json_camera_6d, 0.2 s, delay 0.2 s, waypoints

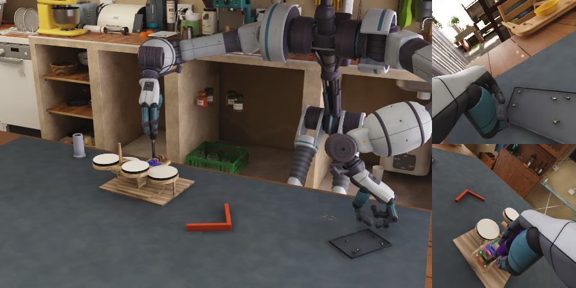R -222 -58 1773, 0 93 38, -11 37 -92, 25, tips 22 36 153, 34 81 154, 9 82 154. L 461 240 1472, 1 95 33, -93 -11 35, 0, tips 24 -45 133, 27 -72 136, 9 -54 93. Base. Camera 1547, 0 -93 -37
{"right": {"position": [-0.222, -0.058, 1.773], "rotation": [0.994, 0.045, -0.099, -0.109, 0.373, -0.921], "gripper": 0.025, "thumb": [0.022, 0.036, 0.153], "index": [0.034, 0.081, 0.154], "middle": [0.009, 0.082, 0.154]}, "left": {"position": [0.461, 0.240, 1.472], "rotation": [-0.364, 0.306, -0.880, -0.931, -0.114, 0.346], "gripper": 0.000, "thumb": [0.024, -0.045, 0.133], "index": [0.027, -0.072, 0.136], "middle": [0.009, -0.054, 0.093]}, "base": [0.000, 0.000, 0.000]}

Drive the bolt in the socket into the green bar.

{"right": {"position": [-0.219, -0.059, 1.772], "rotation": [0.994, 0.048, -0.099, -0.110, 0.374, -0.921], "gripper": 0.011, "thumb": [0.022, 0.062, 0.144], "index": [0.031, 0.069, 0.151], "middle": [0.009, 0.070, 0.149]}, "left": {"position": [0.461, 0.239, 1.472], "rotation": [-0.364, 0.306, -0.880, -0.931, -0.114, 0.346], "gripper": 0.000, "thumb": [0.024, -0.045, 0.133], "index": [0.027, -0.071, 0.136], "middle": [0.009, -0.054, 0.093]}, "base": [0.001, 0.000, 0.000]}
